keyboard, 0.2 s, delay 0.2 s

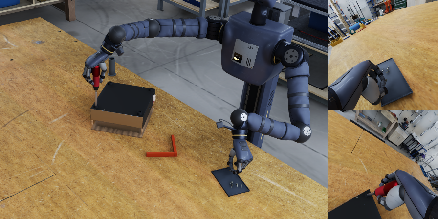R -236 902 1569, 3 100 4, -93 4 -37, 22, tips 15 28 123, 24 66 124, 6 66 124, -10 43 56, -22 42 51. L 348 1124 1277, -25 96 -11, -40 0 92, 0, tips 17 -39 106, 19 -51 108, 6 -45 63, -10 -43 56, -22 -42 51. Base. Camera 1152, 4 55 84, 100 -6 0

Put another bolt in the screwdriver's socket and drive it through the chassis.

R> a1 r15 s1 x15 L> d1 r20
